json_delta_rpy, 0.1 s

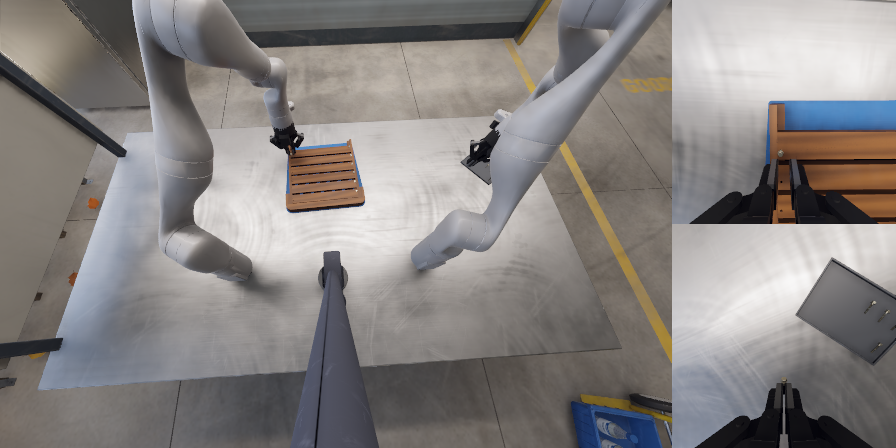R 383 -542 112, 1 18 -98, -36 -92 -18, 2. L 509 142 71, 0 -1 -100, 5 -100 1, 12. Camera -104 -3 800, 36 -2 -93, -6 -100 0

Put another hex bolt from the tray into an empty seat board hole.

{"right": {"position": {"x": 1.2, "y": 19.8, "z": 5.9}, "rotation": {"roll": 1.9, "pitch": -1.6, "yaw": 5.4}, "grip": 0.00}, "left": {"position": {"x": -7.3, "y": -12.0, "z": 11.1}, "rotation": {"roll": -1.6, "pitch": 0.1, "yaw": -0.2}}}
